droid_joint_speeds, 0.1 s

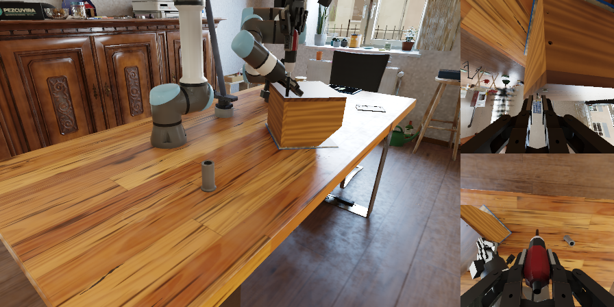R joints -8 0 79 79 90 -12, 561 -358 421, 1 0 -100, 7 -100 0, 30. L joints 56 47 47 64 135 -51, 480 -145 233, 40 68 -61, -86 50 0, 13. Camera 989 -1130 489, -58 69 -43, 76 64 1

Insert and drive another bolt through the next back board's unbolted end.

[0.00, 0.00, 0.00, 0.00, 0.00, 0.00, 0.77, 0.00, 0.00, 0.00, 0.00, 0.00, 0.00, 0.85]
